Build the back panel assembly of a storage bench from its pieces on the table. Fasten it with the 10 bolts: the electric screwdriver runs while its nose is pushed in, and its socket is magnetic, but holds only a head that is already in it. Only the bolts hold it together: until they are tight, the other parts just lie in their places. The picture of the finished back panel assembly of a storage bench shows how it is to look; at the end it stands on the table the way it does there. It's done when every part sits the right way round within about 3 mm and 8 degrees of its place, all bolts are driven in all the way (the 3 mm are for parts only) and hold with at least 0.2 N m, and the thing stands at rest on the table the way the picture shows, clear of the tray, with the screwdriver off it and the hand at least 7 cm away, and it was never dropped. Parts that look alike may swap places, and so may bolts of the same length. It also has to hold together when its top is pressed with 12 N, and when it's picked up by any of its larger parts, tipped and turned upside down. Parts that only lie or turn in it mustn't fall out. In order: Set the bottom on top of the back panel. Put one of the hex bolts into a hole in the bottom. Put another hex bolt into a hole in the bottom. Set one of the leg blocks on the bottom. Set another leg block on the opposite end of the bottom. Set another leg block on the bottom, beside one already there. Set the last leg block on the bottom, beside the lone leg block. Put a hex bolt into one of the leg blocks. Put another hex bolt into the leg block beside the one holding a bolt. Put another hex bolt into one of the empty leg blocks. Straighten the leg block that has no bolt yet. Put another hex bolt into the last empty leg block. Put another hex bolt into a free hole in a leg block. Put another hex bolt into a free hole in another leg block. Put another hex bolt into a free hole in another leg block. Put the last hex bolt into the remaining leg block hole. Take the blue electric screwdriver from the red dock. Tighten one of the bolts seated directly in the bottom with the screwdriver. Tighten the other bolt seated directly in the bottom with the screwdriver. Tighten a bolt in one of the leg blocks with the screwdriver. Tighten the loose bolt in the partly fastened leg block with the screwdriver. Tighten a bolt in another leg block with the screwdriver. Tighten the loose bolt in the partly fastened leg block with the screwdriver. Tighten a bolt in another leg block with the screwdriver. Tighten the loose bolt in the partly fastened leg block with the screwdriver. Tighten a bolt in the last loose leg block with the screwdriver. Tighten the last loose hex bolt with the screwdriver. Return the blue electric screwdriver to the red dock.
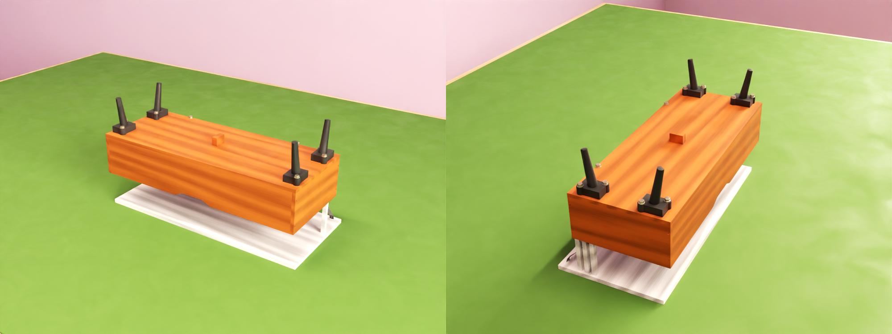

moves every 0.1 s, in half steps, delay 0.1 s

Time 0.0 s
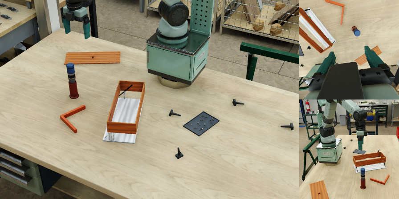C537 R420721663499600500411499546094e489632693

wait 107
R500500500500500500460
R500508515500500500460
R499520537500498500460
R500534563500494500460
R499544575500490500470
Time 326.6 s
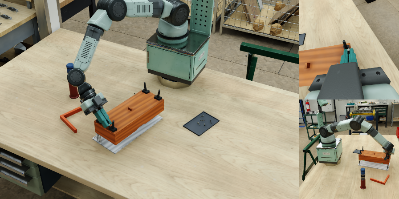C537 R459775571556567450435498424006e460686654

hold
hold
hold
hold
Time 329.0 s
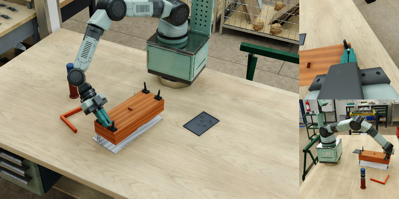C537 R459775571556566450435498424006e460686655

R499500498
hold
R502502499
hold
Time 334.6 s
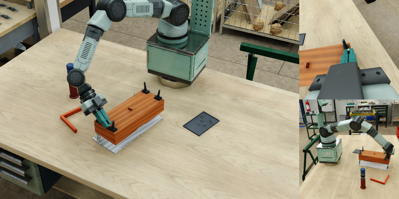C537 R459776571556566450435498424006e460686654

R499502502
hold
hold
hold
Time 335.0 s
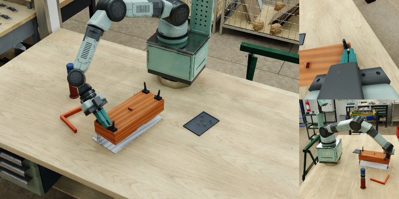C537 R459776571556566450435498424006e460686654

hold
hold
hold
R500502500
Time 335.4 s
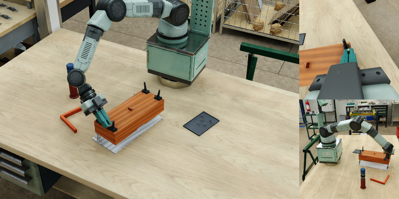C537 R459776571556566450435498424006e460686654

hold
R500502500
hold
hold
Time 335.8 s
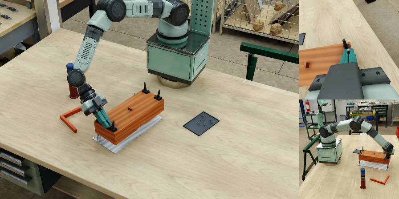C537 R459776571556566450435498424006e459687654

hold
hold
hold
R500500500500500500514
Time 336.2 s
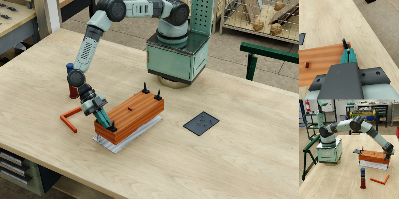C537 R459776571556566450435498424006e459687654

R500500500500500500505
hold
hold
hold
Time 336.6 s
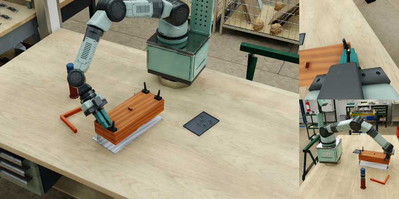C537 R459776571556566450435498424011e459687654

hold
hold
hold
hold
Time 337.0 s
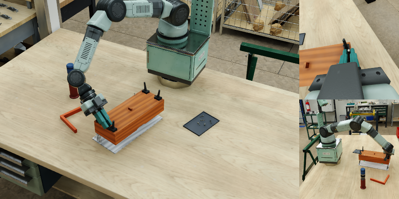C537 R459776571556566450435498424011e459687654

hold
hold
hold
hold
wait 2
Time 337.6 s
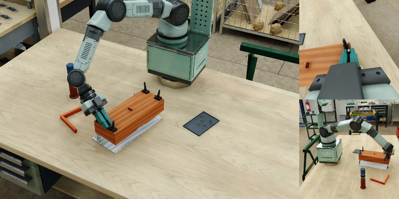C537 R459776571556566450435498424011e459687654

hold
hold
hold
hold
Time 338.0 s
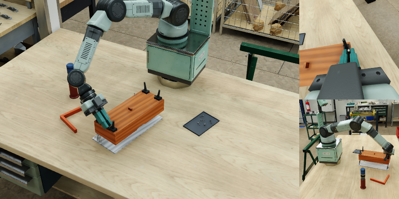C537 R459776571556566450435498424011e459687654

hold
hold
hold
hold
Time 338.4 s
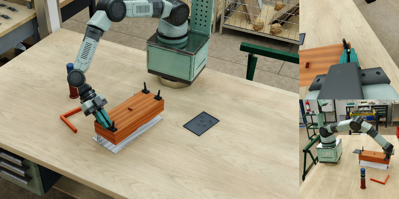C537 R459776571556566450435498424011e459687654

hold
hold
hold
hold
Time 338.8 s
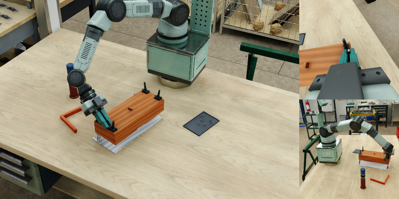C537 R459776571556566450435498424011e459687654

hold
hold
hold
hold
hold
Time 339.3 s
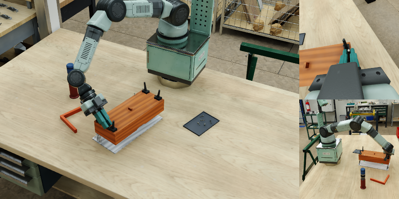C537 R459776571556566450435498424011e459687654

hold
hold
hold
hold
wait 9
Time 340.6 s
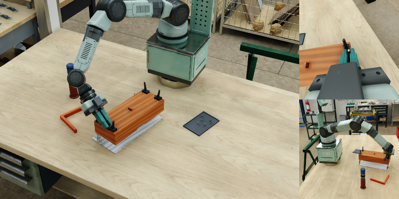C537 R459776571556566450435498424011e459687654

hold
hold
hold
hold
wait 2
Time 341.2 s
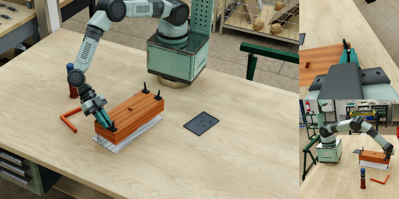C537 R459776571556566450435498424011e459687654

hold
hold
hold
hold
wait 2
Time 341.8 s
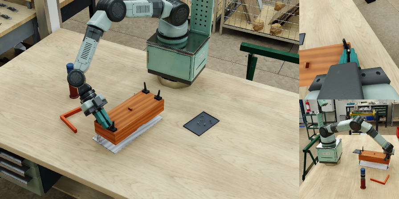C537 R459776571556566450435498424011e459687654

hold
hold
hold
hold
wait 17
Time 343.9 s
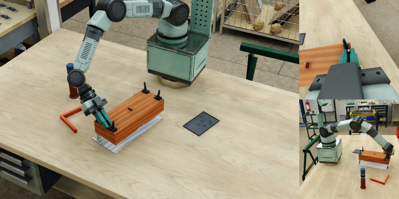C537 R459776571556566450435498424011e459687654

hold
hold
hold
hold
